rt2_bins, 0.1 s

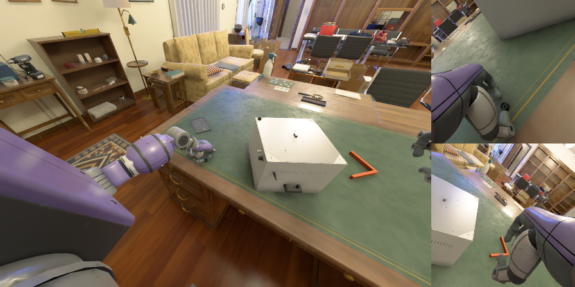R 545 -216 312, 20 0 -98, 96 18 20, 15, tips 17 26 107, 17 68 108, 7 43 74, -10 40 66. L 513 329 3, 0 -1 -100, -94 34 0, 14, tips 17 -26 106, 17 -68 108, 6 -43 74, -10 -40 66. Base. Head 32 44. Camera 156 44 556, 61 39 -69, 54 -84 0

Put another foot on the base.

0 128 128 128 128 128 128 215 128 128 128 128 128 128 128 128 128 128 128 128 128 128 128 128 128 128 217 128 128 128 128 128 128 128 128 128 128 128 128 128 128 128 128 128
